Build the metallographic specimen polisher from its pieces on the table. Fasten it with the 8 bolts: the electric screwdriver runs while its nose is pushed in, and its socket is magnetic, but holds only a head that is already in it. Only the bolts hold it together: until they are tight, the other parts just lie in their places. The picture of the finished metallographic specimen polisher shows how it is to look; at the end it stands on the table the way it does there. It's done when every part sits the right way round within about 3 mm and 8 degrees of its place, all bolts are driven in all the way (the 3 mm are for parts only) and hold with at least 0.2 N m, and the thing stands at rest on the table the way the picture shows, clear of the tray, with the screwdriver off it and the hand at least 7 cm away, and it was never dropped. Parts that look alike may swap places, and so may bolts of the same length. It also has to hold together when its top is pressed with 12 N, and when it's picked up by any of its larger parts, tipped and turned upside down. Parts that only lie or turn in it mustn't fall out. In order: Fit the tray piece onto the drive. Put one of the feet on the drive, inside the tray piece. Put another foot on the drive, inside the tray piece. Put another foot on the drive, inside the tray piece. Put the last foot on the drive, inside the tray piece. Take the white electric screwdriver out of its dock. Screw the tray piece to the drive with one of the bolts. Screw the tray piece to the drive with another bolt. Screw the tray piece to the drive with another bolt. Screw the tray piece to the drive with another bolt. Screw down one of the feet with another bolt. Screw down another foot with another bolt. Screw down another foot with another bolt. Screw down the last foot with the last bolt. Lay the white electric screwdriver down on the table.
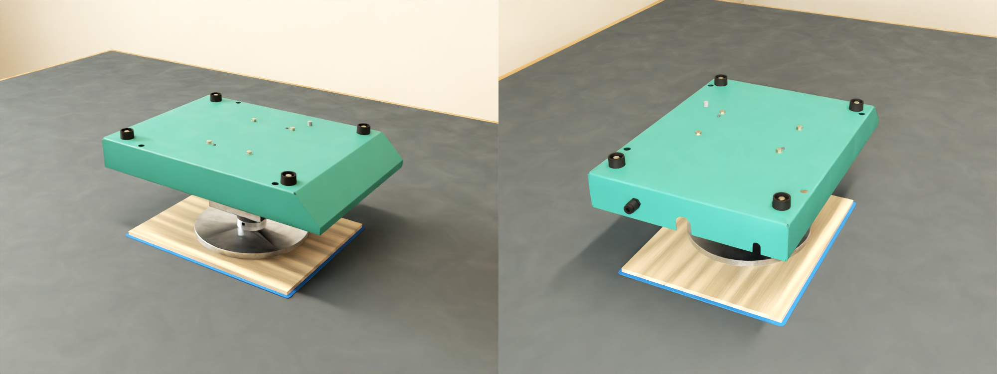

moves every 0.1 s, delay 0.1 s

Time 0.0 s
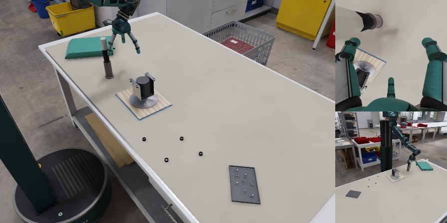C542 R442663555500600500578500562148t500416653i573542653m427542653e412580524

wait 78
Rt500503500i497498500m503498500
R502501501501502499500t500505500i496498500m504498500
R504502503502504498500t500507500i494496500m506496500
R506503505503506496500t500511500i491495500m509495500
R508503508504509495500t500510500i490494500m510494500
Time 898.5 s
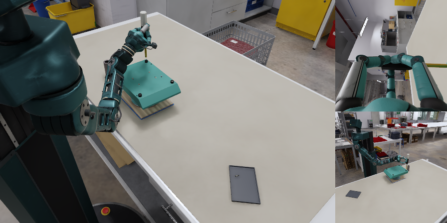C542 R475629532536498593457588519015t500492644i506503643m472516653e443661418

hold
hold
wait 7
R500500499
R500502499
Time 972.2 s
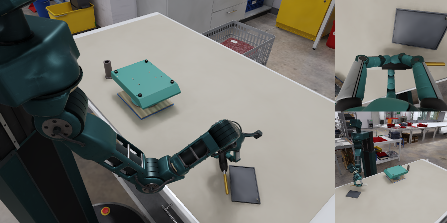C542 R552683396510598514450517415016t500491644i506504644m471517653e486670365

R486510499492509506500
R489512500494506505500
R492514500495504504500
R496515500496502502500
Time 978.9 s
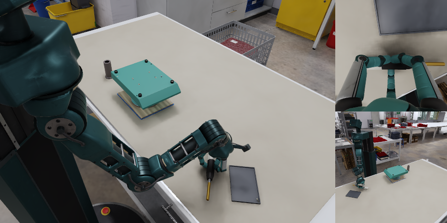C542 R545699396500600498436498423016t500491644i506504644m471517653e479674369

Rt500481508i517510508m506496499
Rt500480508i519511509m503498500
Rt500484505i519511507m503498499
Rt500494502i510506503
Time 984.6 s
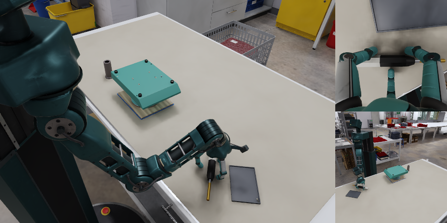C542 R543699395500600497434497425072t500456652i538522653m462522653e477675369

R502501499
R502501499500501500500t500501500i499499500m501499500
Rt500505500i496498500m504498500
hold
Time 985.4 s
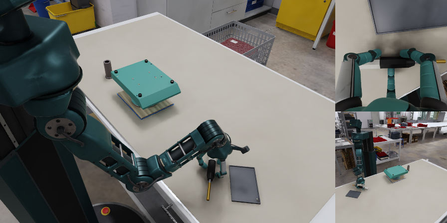C542 R544700395500600497433497426040t500470650i523513649m476514649e477675369

Rt500522489i471484482m531482480
Rt500512495i481489490m528484484
Rt500512495i480488488m533481479
Rt500513494i479488486m535480477
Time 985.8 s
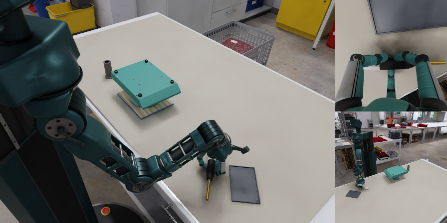C542 R544700395500600496433497426026t500482646i514508646m474515651e477675369

R500500500
Rt500513493i479488485
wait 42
R500498500
R500494501
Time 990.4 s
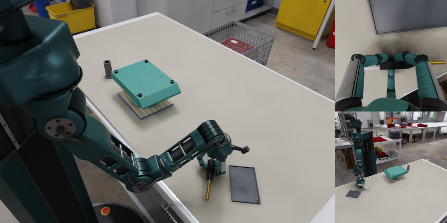C542 R544700395500600497433497426025t500483646i514508646m474515651e477675369

R500488501
R500479500
R499474499
R499473499
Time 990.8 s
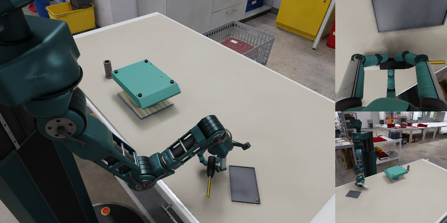C542 R544693395500600497433497426025t500483646i514508646m474515651e479674370

R499477500
R500483500
R500490500
hold
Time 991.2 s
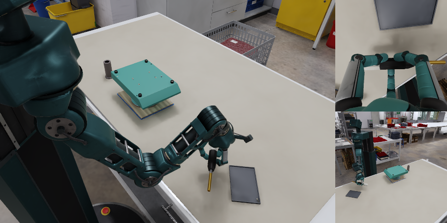C542 R543685395500600497433497426025t500483646i514508646m474515651e484671371

R500498500500500501500
hold
hold
hold
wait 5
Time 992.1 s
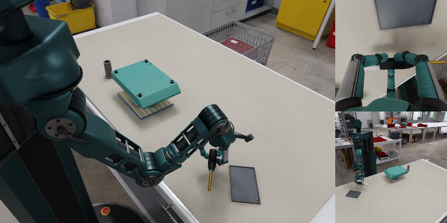C542 R544685395499600496433497426025t500483646i514508646m474515651e485671371

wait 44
R501499500
R503499500501498499500
R507498500503496497500
R510497500505494496500
R514497501508491495500
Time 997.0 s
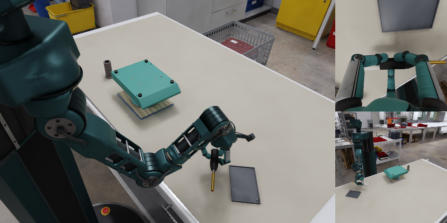C542 R546684395502600499436501423025t500483646i514508646m474515651e485670370

R519496502510489493500i479488485
R520495501510489492500
R516495501509491493500
R512496501507493494500
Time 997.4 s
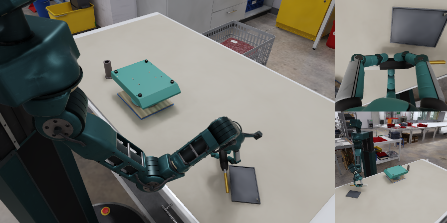C542 R554683396511598514450518415025t500483646i514508646m474515651e487670366

R511496500506493495500
R511496501506493495500
R510497501506494495500
R509498501506494495500
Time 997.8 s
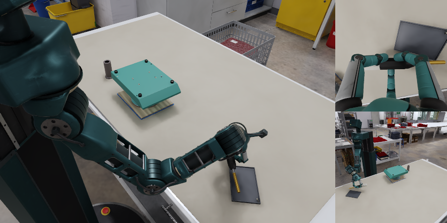C542 R559682397516596525460529413025t500484646i514508646m474515651e488669363

R510497500506494495500
R510497500506494495500
R512499500507494494500
R512502500508494494500
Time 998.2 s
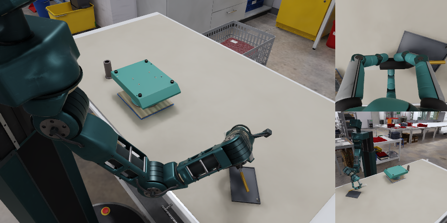C542 R564681397521591535471540413025t500484646i514508646m474515651e489669361

R509504499506495495500
R505505499504497497500
R502505499
R500504498500499500500
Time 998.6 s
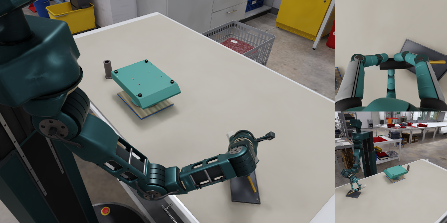C542 R567683398524587544479549415025t500484646i514508646m474515651e490668358

hold
R500500500500500500500
hold
R499499500
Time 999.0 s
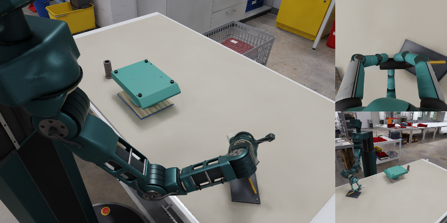C542 R568684397524587544480549415025t500484646i514508646m474515651e489669358

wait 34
R500499499
R501500497
R501501495
R502502495
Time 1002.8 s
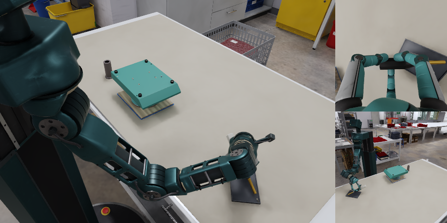C542 R568685397524587544480549415025t500484646i514508646m474515651e489669358

R502503496
R501504497
R500504498
hold
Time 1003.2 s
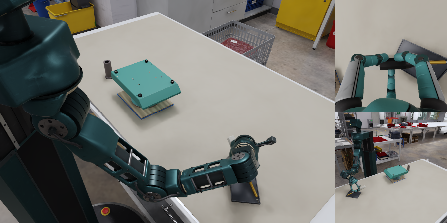C542 R568686395524587544480549415025t500484646i514508646m474515651e490668357

R500500498
hold
R500499498
R500499498
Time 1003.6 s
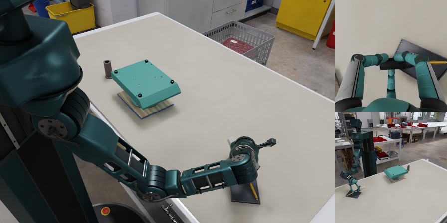C542 R569687395524587544480549415025t500484646i514508646m474515651e489669357

R501499498
R500499498
R500498498
R500499497
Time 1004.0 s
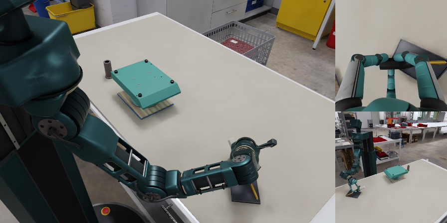C542 R569687394524587544480549415025t500484646i514508646m474515651e490668356

hold
R500499498
hold
hold
R500498499
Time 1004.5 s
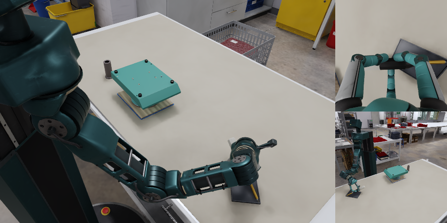C542 R569687394524587544480549415024t500484646i514508646m474515651e490668356

R500497500
R499497501501501497500
R498496502503503491500
R496497503505506487500
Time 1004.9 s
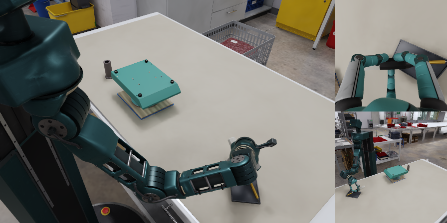C542 R569686394527585545480550416024t500484646i514508646m474515651e489669356

R495497503505507485500
R496497503505507485500
R496497502506506485500
R495498502506506485500
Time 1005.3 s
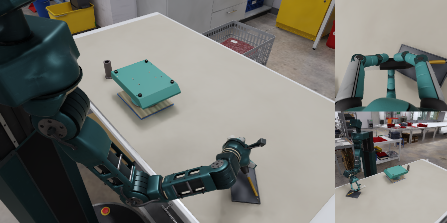C542 R568685395549573547484561422024t500484646i514508646m474515651e477676357

R495498502506507485500
R496498503504506487500
R498498501502503493500
hold
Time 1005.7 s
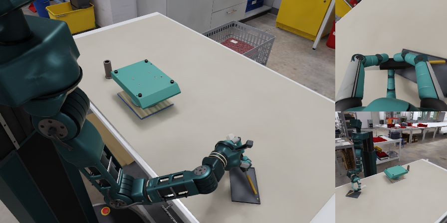C542 R567684396567558546491568428024t500484646i513508646m474515651e464681358

hold
R500500500
hold
hold
hold
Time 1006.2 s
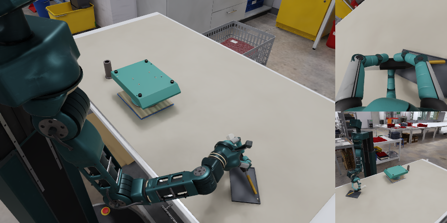C542 R567684396567558547491569428024t500484646i513508646m474515651e463681358

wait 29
R500499500500501500500
R502499501500502500500
R504499502500504500500
R507499502500506499500
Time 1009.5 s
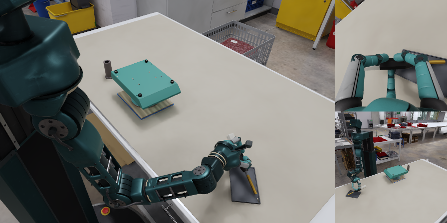C542 R567684396568558546490569428024t500484646i513508646m474515651e463681358

R508499502500508499500
R509500503500509499500
R508499503500508498500
R505499502501506499500
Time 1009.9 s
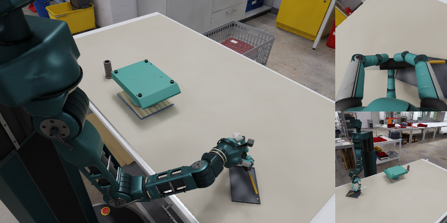C542 R571684397573557538483569430024t500484646i513508646m474515651e462681360

R502499501501504499500
hold
hold
hold
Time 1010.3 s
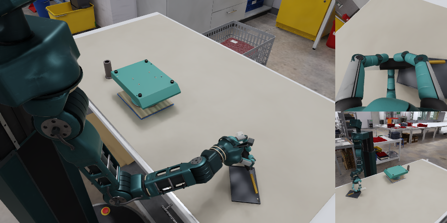C542 R573684398576555534480570431024t500484646i513508646m474515651e462682361

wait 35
R500499499
R500499497
R500500495
R500501494
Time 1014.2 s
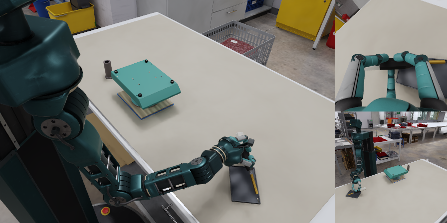C542 R573684397576555534480570431024t500484646i513508646m474515651e462682361

R500503495
R500504498
R499504499
R499502499
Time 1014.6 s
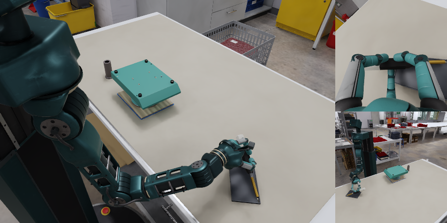C542 R573685396576555534480570431024t500484646i513508646m474515651e462682360

R500501498
R501500498
R501499497
hold
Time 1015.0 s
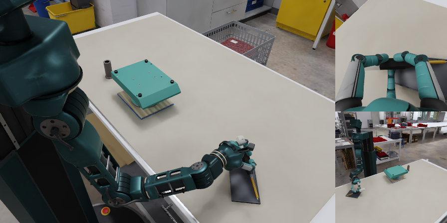C542 R573686395576555534480570431024t500484646i513508646m474515651e461682360

R499499498
R499499498
R499499498
R500499498
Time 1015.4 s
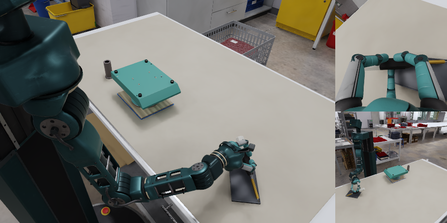C542 R573686394576555534480570431024t500485645i513508646m474515651e461682360

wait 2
R500499499
R499498500
R499497502499499502500
R500496504498497508500
R501495505498494513500
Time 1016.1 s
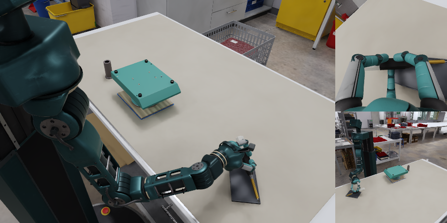C542 R573686394575556534479569431024t500485645i513508646m474515651e462681360

R502495505497493515500
R502496505497493516500
R502495505497494516500
R501496504498495514500
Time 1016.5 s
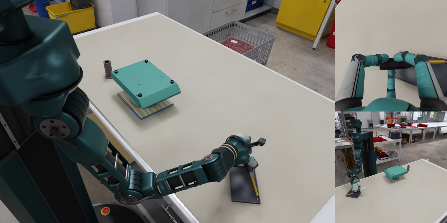C542 R573685397558572538472561426024t500485645i513508646m474515651e473678360

R500497502499497507500
hold
Rt500511494
hold
